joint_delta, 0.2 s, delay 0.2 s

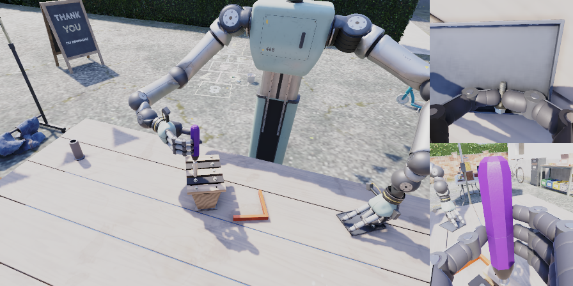R joints 23 39 -8 76 -69 34 110, 606 -205 288, 34 94 -1, 94 -34 1, 22, tips 0 -21 145, 23 18 146, 0 18 146, -23 18 146. L joints 56 62 -87 77 -56 -5 39, 486 455 4, 5 -8 -100, -46 88 -9, 0, tips 0 10 129, 23 -102 130, 0 -8 131, -23 -102 130. Torso joints 806. Base. Camera 1213 66 807, -75 -24 -61, -33 94 3

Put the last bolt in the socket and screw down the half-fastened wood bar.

R499500501502500500501485t500531485i500482493m500482493r500481492 L506509505516489498506499t500482487i500510508m500527477r500510508 B500500500
